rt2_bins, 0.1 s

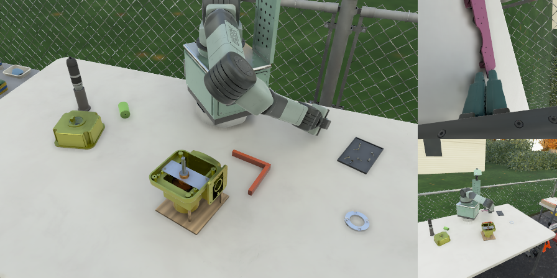R -283 229 18, -74 -34 -58, -53 -24 82, 7. Camera 514 995 810, -32 -69 -65, -91 42 0

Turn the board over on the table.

0 126 128 128 128 128 128 232
